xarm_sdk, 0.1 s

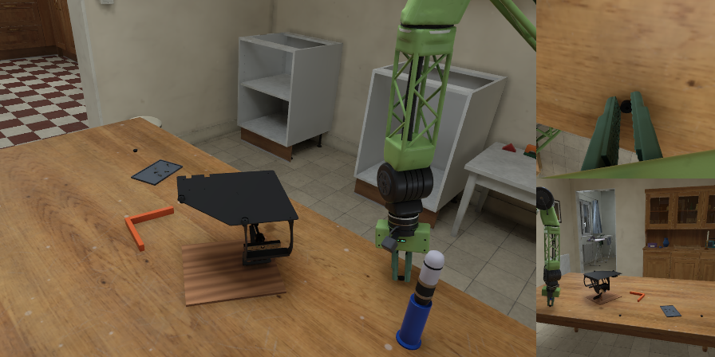R 560 64 13, -17 16 -97, 98 -11 -19, 15. Base. Camera 708 815 643, 20 -85 -48, -96 -26 5
arm.set_servo_cartesian([560.0, 63.6, 13.1, -168.9, -8.0, 82.1])
arm.set_gripper_position(124)
base.move(0.0, 0.0, 0.0)

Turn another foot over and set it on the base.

arm.set_servo_cartesian([561.3, 62.7, 16.7, -166.4, -16.9, 81.6])
arm.set_gripper_position(79)
base.move(0.1, -0.2, 0.0)
